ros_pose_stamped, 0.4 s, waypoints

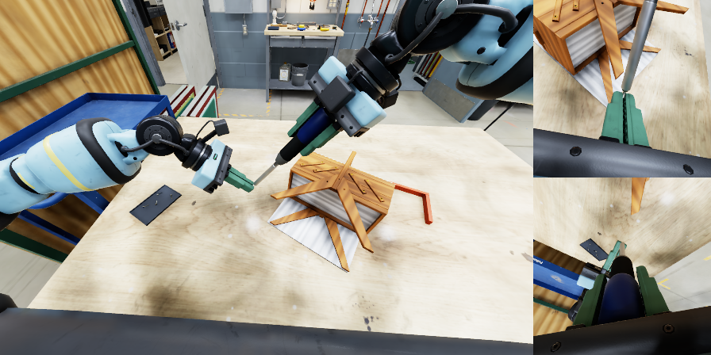R 470 -45 347, 0 57 -82, -77 -53 -37, 34. L 469 65 209, 0 -74 -68, -100 0 0, 2. Base. Head 3 48. Camera 194 4 545, 67 4 -74, 5 -100 0
right_pose: {position: {x: 0.4695, y: -0.0452, z: 0.3470}, orientation: {x: -0.864, y: 0.404, z: 0.126, w: 0.272}}
right_gripper: {position: 0.0343}
left_pose: {position: {x: 0.4691, y: 0.0646, z: 0.2092}, orientation: {x: 0.647, y: -0.648, z: 0.283, w: 0.286}}
left_gripper: {position: 0.0018}
base: {forward: 0.0000, left: 0.0000, turn_left: 0.000}
head: {pan: 0.055, tilt: 0.835}

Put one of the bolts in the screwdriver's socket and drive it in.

right_pose: {position: {x: 0.4695, y: -0.0448, z: 0.3463}, orientation: {x: -0.904, y: 0.305, z: 0.093, w: 0.284}}
right_gripper: {position: 0.0243}
left_pose: {position: {x: 0.4680, y: 0.0624, z: 0.2112}, orientation: {x: 0.646, y: -0.648, z: 0.284, w: 0.287}}
left_gripper: {position: 0.0004}
base: {forward: 0.0000, left: -0.0001, turn_left: 0.000}
